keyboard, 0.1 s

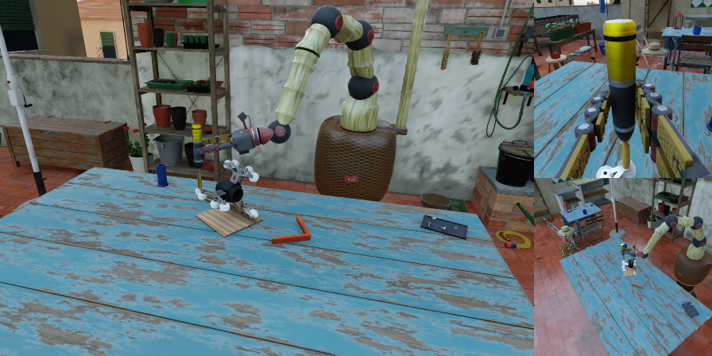R -221 397 1127, -97 20 -11, -11 0 99, 30. Base. Camera 664, 1 41 91, 100 -2 0

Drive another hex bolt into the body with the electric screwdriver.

> d1 r6 w1 x30
